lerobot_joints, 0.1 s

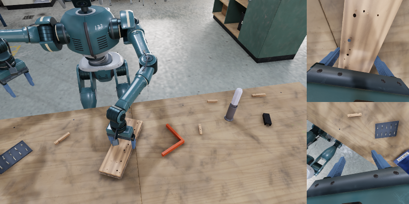R joints 122 65 -105 114 -72 98 -1, 391 -292 262, 1 0 -100, 77 -64 1, 80. L joints 79 13 -93 51 -95 79 14, 593 113 24, 0 0 -100, -42 -91 0, 99. Torso joints 332. Base. Camera 1138 188 819, -70 10 -70, 16 99 -2
{"right_j1.pos": 122.5, "right_j2.pos": 64.8, "right_j3.pos": -104.9, "right_j4.pos": 113.8, "right_j5.pos": -71.7, "right_j6.pos": 97.8, "right_j7.pos": -1.4, "right_grip.pos": 72, "left_j1.pos": 79.2, "left_j2.pos": 13.4, "left_j3.pos": -92.7, "left_j4.pos": 51.5, "left_j5.pos": -95.2, "left_j6.pos": 79.4, "left_j7.pos": 14.2, "left_grip.pos": 90, "t1.pos": 331.5, "forward.pos": 0.0, "left.pos": 0.0, "turn_left.pos": 0.0}

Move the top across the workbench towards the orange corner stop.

{"right_j1.pos": 122.5, "right_j2.pos": 64.8, "right_j3.pos": -104.9, "right_j4.pos": 113.9, "right_j5.pos": -71.7, "right_j6.pos": 97.8, "right_j7.pos": -1.4, "right_grip.pos": 72, "left_j1.pos": 80.5, "left_j2.pos": 14.3, "left_j3.pos": -92.3, "left_j4.pos": 53.2, "left_j5.pos": -94.8, "left_j6.pos": 80.7, "left_j7.pos": 15.0, "left_grip.pos": 81, "t1.pos": 331.7, "forward.pos": -0.1, "left.pos": -0.3, "turn_left.pos": 0.0}
